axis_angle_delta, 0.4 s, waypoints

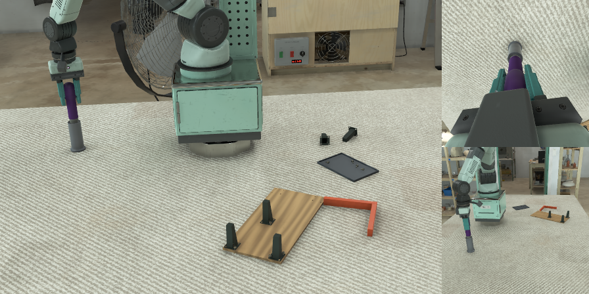R -18 -442 166, 0 0 -100, -29 96 0, 35. Camera 1819 -7 840, -91 0 -42, 3 100 -4

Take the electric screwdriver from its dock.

position: 0.0 0.0 6.5; rotation: -0.47 -0.73 0.50 0.3; gripper: 2.5
